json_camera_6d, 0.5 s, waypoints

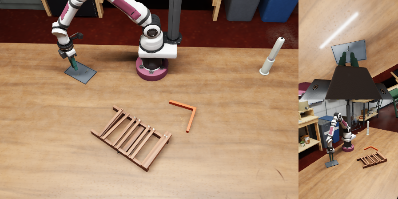R -376 -166 1330, 3 55 84, -65 -62 43, 13. Camera 1084, -3 -55 -84
{"arm": {"position": [-0.376, -0.166, 1.330], "rotation": [-0.756, 0.558, -0.342, -0.654, -0.624, 0.428], "gripper": 0.013}}

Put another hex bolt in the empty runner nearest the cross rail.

{"arm": {"position": [-0.369, -0.139, 1.379], "rotation": [-0.790, 0.525, -0.315, -0.612, -0.651, 0.448], "gripper": 0.013}}
